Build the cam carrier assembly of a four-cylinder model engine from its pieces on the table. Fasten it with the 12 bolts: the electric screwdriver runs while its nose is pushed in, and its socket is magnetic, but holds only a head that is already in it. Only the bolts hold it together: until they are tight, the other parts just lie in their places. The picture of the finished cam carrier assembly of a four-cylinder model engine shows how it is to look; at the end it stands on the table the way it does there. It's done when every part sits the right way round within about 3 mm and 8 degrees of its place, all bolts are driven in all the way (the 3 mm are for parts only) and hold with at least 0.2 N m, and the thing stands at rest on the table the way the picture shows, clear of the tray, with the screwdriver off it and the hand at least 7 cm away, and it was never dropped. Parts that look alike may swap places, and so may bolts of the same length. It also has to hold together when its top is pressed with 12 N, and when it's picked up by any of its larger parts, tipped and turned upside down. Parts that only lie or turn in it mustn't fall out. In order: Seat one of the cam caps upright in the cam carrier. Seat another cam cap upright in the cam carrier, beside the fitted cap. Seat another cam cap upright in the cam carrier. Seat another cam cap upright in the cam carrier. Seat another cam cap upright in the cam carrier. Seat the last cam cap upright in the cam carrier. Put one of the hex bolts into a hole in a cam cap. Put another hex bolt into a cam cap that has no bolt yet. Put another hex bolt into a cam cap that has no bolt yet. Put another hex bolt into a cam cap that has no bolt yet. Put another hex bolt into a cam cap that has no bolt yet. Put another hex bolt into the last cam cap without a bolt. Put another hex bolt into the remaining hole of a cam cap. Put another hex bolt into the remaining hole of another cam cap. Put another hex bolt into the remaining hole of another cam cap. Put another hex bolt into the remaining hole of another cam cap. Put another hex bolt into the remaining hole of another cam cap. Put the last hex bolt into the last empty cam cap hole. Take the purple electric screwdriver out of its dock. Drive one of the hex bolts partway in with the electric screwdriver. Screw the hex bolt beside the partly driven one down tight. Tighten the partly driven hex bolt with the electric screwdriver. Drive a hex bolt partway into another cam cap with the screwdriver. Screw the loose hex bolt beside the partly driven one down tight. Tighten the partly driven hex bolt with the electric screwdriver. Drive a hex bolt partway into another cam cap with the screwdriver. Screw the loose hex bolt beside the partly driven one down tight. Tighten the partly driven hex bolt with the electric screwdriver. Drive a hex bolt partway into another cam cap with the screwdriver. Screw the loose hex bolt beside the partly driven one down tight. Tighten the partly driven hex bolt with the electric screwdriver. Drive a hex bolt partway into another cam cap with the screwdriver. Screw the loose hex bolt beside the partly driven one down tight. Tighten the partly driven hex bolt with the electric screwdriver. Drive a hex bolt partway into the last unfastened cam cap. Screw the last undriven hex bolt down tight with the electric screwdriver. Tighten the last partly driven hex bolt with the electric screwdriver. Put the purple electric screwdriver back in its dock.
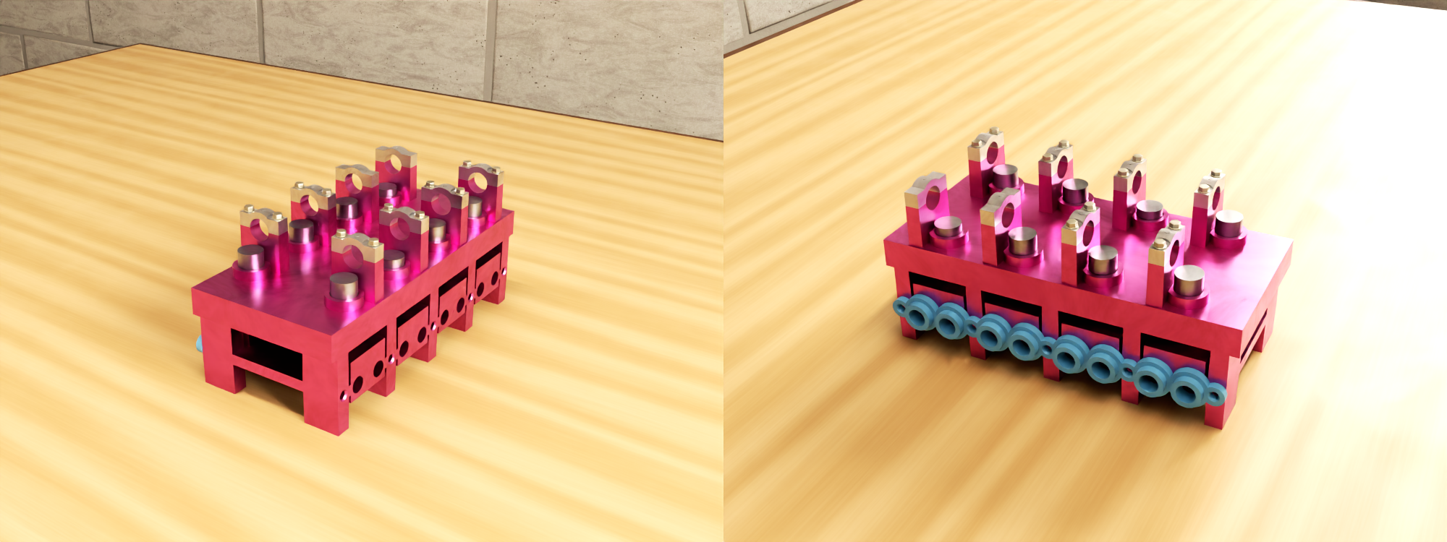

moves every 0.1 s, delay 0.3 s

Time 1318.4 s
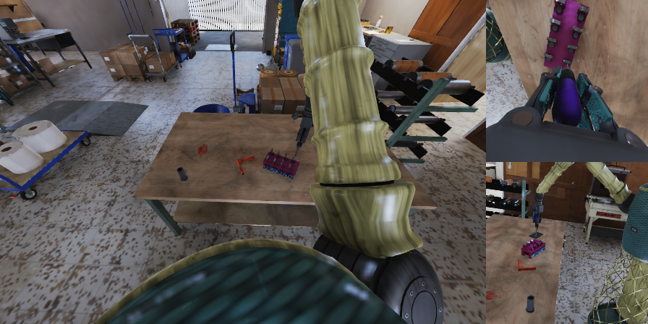C546 R588644435499600500547501588029e542499367 E473547

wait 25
R499498500
R498499503
R496500507
R496501508
R498501506
R499501502
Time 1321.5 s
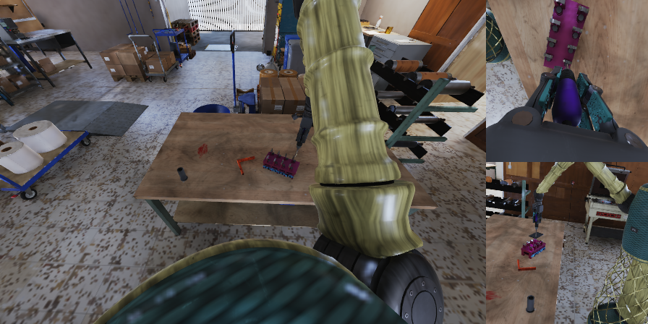C546 R587645436499600500547501588029e541500367 E473547

hold
R499500499
hold
R499500499
R500500499
